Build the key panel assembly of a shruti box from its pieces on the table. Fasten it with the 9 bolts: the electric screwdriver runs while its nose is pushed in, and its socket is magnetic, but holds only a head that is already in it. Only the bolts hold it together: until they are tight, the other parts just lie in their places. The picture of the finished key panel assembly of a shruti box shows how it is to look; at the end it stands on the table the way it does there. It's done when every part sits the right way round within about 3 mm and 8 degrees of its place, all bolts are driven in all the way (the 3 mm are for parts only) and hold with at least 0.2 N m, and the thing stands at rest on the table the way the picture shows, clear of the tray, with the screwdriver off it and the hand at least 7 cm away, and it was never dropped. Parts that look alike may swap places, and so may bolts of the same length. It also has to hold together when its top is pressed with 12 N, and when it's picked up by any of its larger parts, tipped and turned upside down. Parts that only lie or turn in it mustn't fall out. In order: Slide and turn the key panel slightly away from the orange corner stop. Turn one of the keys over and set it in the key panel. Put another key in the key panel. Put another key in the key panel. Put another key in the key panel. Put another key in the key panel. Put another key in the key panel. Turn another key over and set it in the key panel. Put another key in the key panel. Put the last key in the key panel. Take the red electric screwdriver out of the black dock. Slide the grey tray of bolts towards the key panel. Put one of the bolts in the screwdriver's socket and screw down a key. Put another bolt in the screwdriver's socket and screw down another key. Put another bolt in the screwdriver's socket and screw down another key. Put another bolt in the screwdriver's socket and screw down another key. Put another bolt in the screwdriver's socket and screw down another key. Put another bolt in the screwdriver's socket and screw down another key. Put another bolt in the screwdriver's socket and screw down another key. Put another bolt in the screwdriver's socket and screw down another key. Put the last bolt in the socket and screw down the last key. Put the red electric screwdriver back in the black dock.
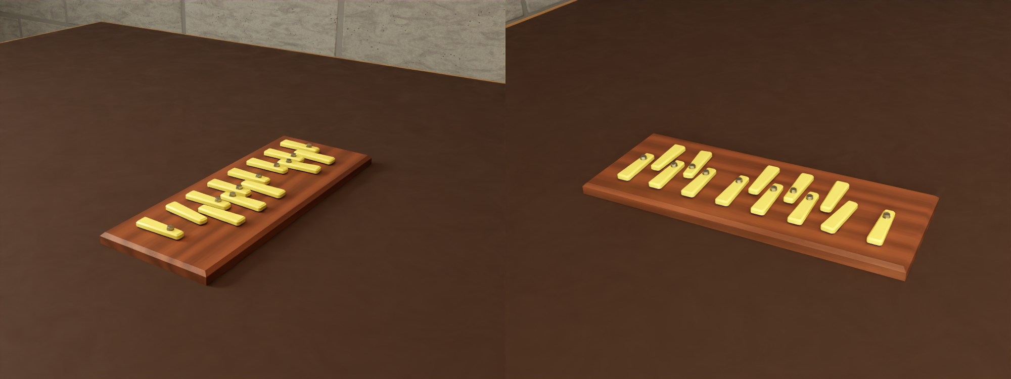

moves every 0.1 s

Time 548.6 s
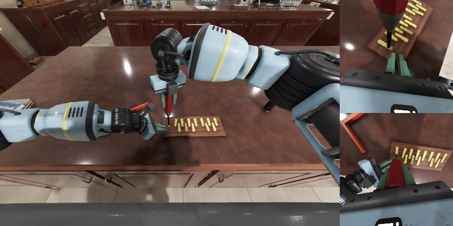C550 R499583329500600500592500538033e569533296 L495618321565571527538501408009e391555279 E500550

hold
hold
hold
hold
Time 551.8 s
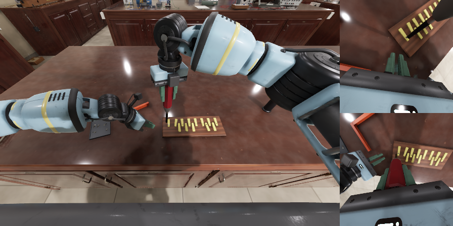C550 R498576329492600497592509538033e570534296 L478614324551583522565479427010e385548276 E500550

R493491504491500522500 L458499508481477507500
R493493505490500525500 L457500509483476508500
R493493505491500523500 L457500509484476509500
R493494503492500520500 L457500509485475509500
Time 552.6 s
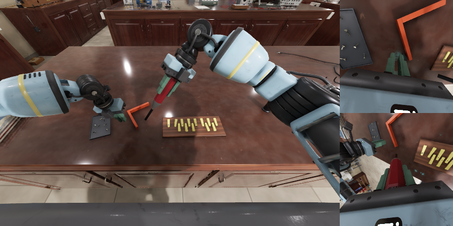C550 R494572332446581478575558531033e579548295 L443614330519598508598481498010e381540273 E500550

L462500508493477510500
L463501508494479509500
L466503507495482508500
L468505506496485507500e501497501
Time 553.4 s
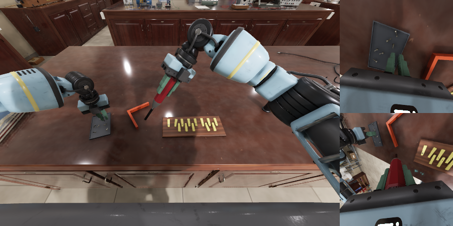C550 R494572332446581478575559531033e579548295 L416618336500600500592500540010e380539272 E500550

L488507503
L492505501
L495503501
hold
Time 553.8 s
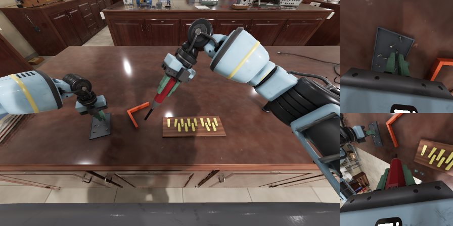C550 R494572332446581478575559531033e579548295 L413620337500600500592500540010e380540272 E500550

hold
hold
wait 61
L500502500500499500500
L500504499
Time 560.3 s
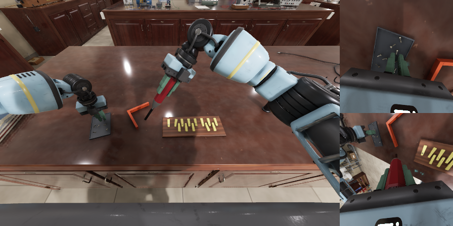C550 R494572332446581478575559531033e579548295 L413620337500600500591500541010e380541272 E500550

L500505499500499500500
L500505500
L500506500500499500500
L500506499
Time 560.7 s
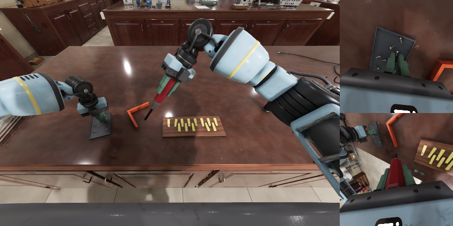C550 R494572332446581478575559531033e579548295 L413623336500600500591500542010e380542272 E500550

L500505499
L500504500
L500503500
L500503500
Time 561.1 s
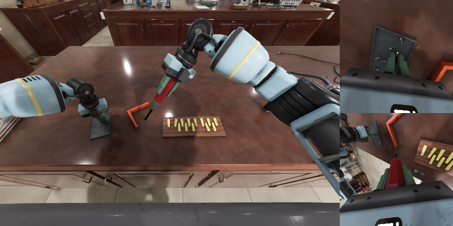C550 R494572332446581478575559531033e579548295 L413624336500600500591500542010e380542272 E500550

L500504500
L500500500
hold
hold
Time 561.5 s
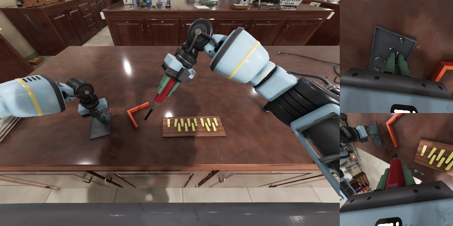C550 R494572332446581478575559531033e579548295 L413624336500600500591500542010e380542272 E500550

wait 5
L500501500500500500490
hold
hold
hold
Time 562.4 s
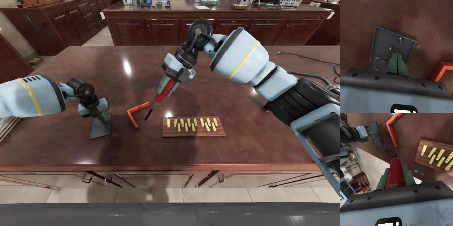C550 R494572332446581478575559531033e579548295 L413624337500600500591500542002e380543272 E500550

hold
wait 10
L499497500
L499490500
L504483500501503498500
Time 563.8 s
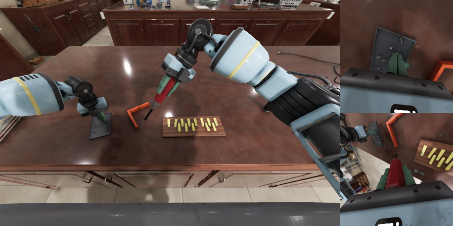C550 R494572332446581478575559531033e579548295 L413622336500600500591500541002e380542272 E500550

L511480497502509496500
L519484494504516493500
L526489493506522491500
L530494492507526489500
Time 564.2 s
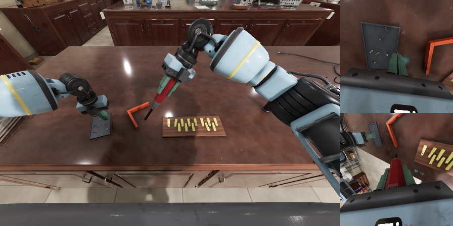C550 R494572332446581478575559531033e579548295 L422615334511599506598488515002e377540269 E500550

L532497491509527489500
L533498490510527490500
L533498490512526490500e494504493
L533498490513526490500
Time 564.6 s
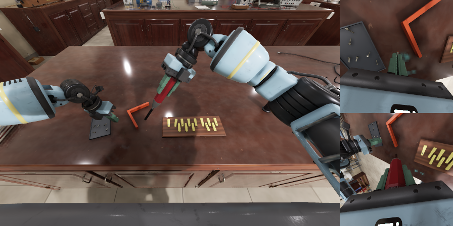C550 R494572332446581478575559531033e579547295 L436614330530595513593475473002e374542265 E500550

L532497491514525491500
L531497491514524492500
L529498492515523492500
L527499492515521493500
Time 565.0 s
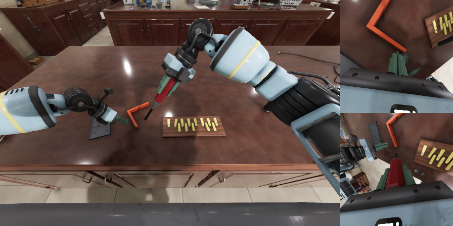C550 R494572332446581478575559531033e579548295 L449613327546587519573475437002e372546263 E500550

L525498492515518494500
L524497493514516495500
L522497494513515496500
L520497494513514496500e501503500
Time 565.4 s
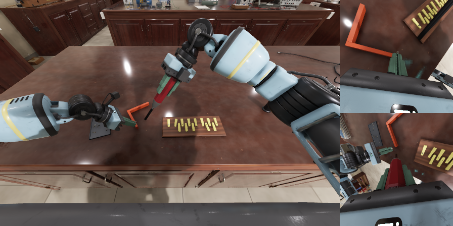C550 R494572332446581478575559531033e579548295 L460612324557579524554486417002e372549262 E500550

L518497494512512496500
L516496496510510497500
L515496497509508498500
L514494498507506498500
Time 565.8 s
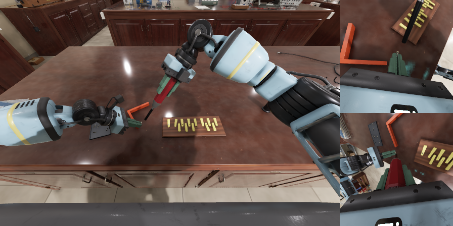C550 R494572332446581478575559531033e579548295 L467611322564572527541497409002e372550263 E500550

L511493500505504498500
L508493501
L505494501501501500500
L503495501
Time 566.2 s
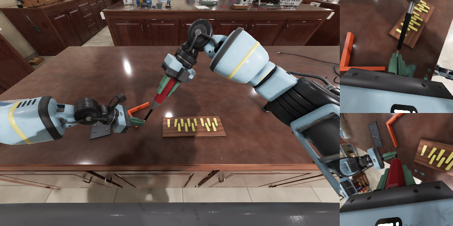C550 R494572332446581478575559531033e579548295 L470608323565571527538500408002e373551264 E500550

L501496500
hold
hold
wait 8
L502498501
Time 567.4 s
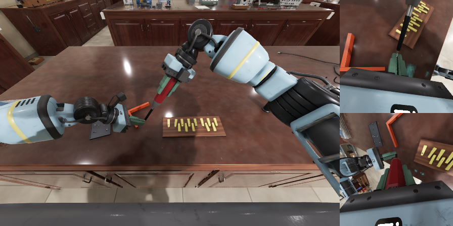C550 R494572332446581478575559531033e579548295 L470608323565571527538500408002e373550264 E500550

L504496501
L505494502
L504495502
L505494502
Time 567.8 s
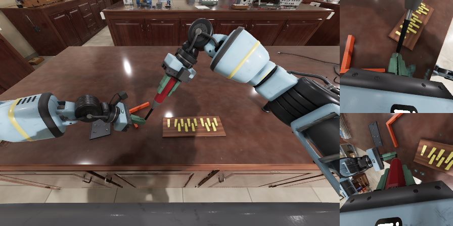C550 R494572332446581478575559531033e579547295 L471606323565571527538500408002e374550265 E500550

L504494501
L503495501
L503495501
hold
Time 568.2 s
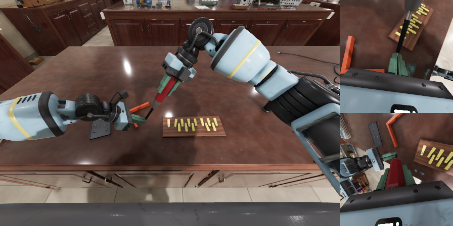C550 R494572332446581478575559531033e579547295 L472606324564572527539500408002e375549266 E500550

L504495501
L504495502
L503495501
L503495501
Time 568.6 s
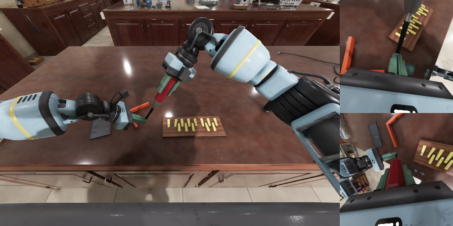C550 R494572332446581478575558531033e579547295 L472605324564572527539500408001e375549266 E500550

L504495501
L504495502
hold
hold
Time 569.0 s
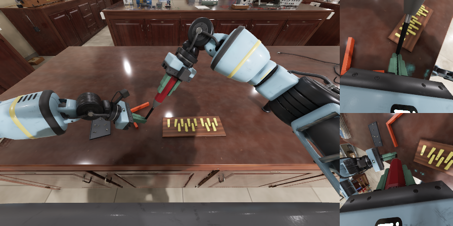C550 R494572332446581478575559531033e579547295 L472605324564572527538500408002e375549266 E500550

hold
hold
hold
hold
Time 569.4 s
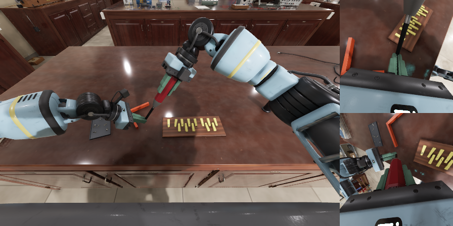C550 R494572332446581478575559531033e579547295 L472605324565572527538500408002e375549266 E500550

hold
hold
L502497501501500499514
L502497501501500499508
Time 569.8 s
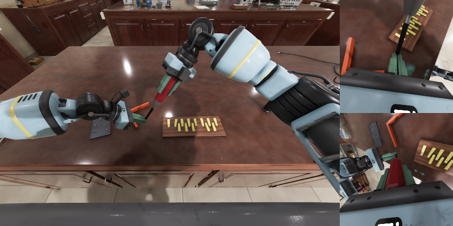C550 R494572332446581478575558531033e579547295 L472605324564572527538500408005e375549266 E500550

hold
L501499500
R501499500
R506495500500500499500 L500505498
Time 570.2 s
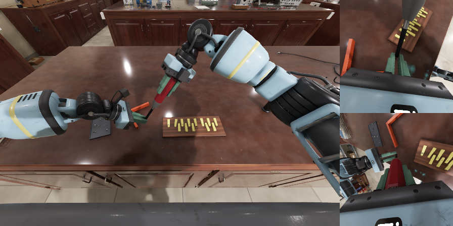C550 R494572332446581478575559531033e579548295 L473604324565571527538500408010e375549266 E500550

R513492501502500495500 L501511497
R523493499505500486500 L510513497
R530498497509500479500 L524510499
R533501496510500477500 L535507500
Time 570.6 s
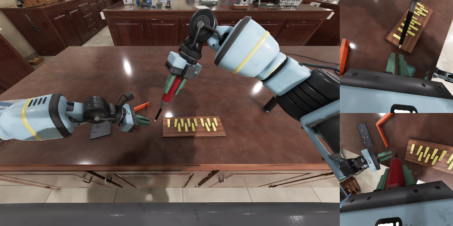C550 R502571332462591484584541535033e582541295 L478608323565571527538500408009e378552269 E500550

R532502496509500477500 L540506500
R527503496508500479500 L539506500e528506522
R523505496507500482500 L536506500
R516507497505500487500 L532505501
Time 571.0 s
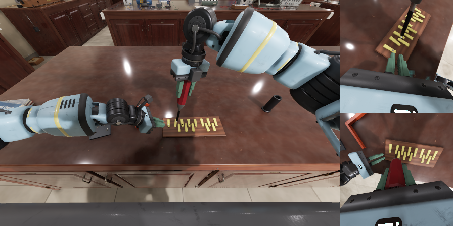C550 R515573330492600497592508538033e584534294 L495611324565571527538500408009e390555279 E500550

R510510498503500493500 L529507500
R504509499501500497500 L524508500
R501507500 L520509499
R499503500 L513510500
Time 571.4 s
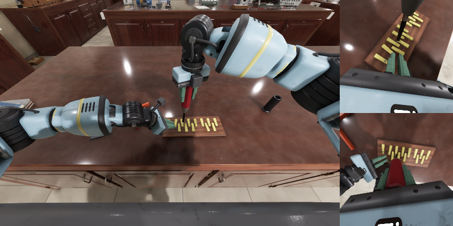C550 R517577330499600500592501538033e584535294 L506615324565571527538500408009e399560283 E500550

L506512500e507505503
L501510500
L500507500
L500504500
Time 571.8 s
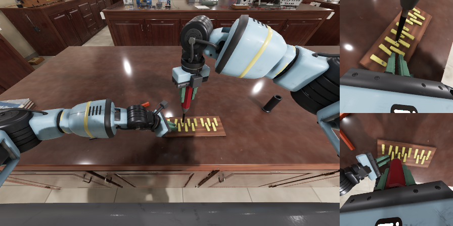C550 R517577330499600500592501538033e584535294 L507619324565571527538500408009e401562284 E500550

hold
hold
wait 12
R500499500
R500500500
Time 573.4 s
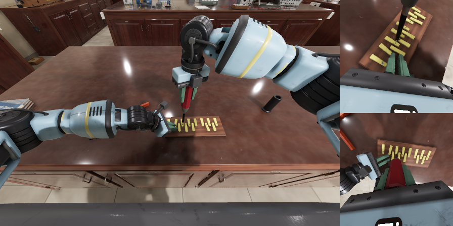C550 R517577330499600500592501538033e584535294 L507619324565571527538500408009e401562284 E500550

R500502500
R500503500
R500502500
R500501500
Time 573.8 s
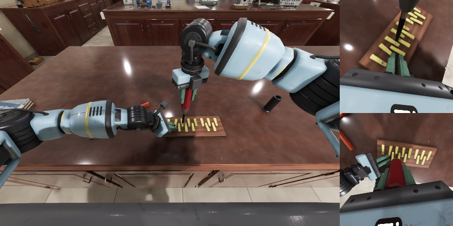C550 R517579330499600499592501538033e584536294 L507619324565571527538500408009e401562284 E500550

hold
R500500500
hold
R500500499
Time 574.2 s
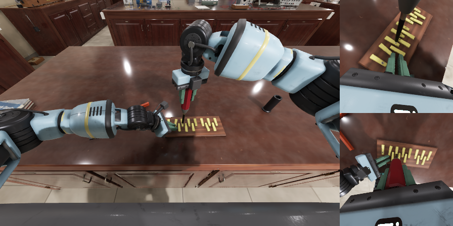C550 R517579330499600499592501538033e585536294 L507619324565571527538500408009e401562284 E500550

R500500499
R500501500
hold
R499500500
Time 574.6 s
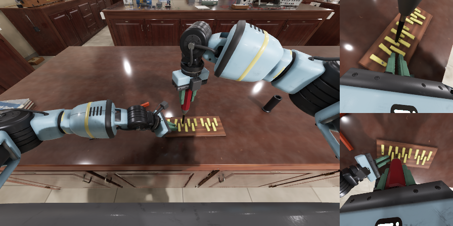C550 R517580330499600499592501538033e585537294 L507619324565571527538500408009e401562284 E500550

R499501500
hold
R500500500
R500500500
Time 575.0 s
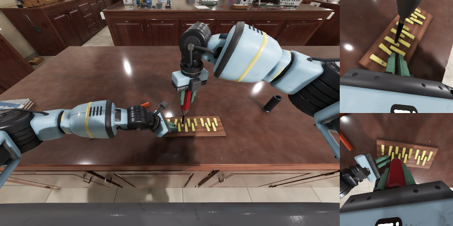C550 R517581330499600499592501538033e584537294 L507619324565571527538500408009e401562284 E500550

R500501500
R500501500
R500502500501500500500
R500499500
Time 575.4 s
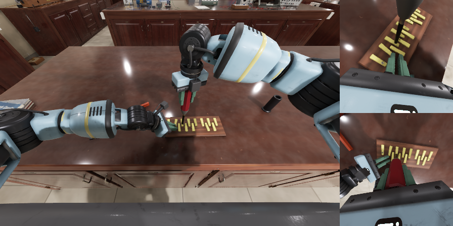C550 R517581330499600499592501538033e584537294 L507619324565571527538500408009e401562284 E500550

hold
R500499500500500500500
hold
hold
hold
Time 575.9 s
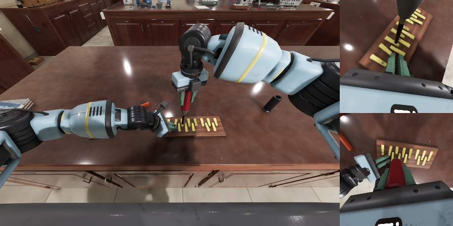C550 R517581330499600499592501538033e585537294 L507619324565571527538500408009e401562284 E500550

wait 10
R500500500
R500503500
R500505500
R500506500
hold
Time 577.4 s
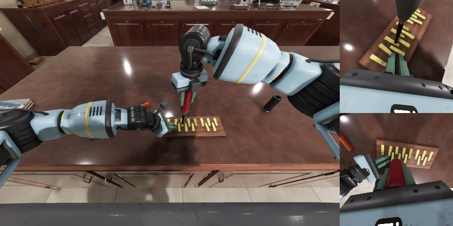C550 R517582330499600500592501538033e585538294 L507619324565571527538500408009e401562284 E500550

hold
R500504500
hold
R500505501
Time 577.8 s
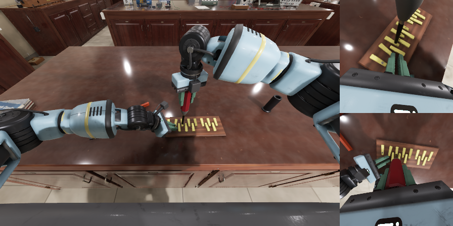C550 R517582330500600500592501538033e585538294 L507619324565571527538500408009e401562284 E500550

hold
hold
R500505500
hold
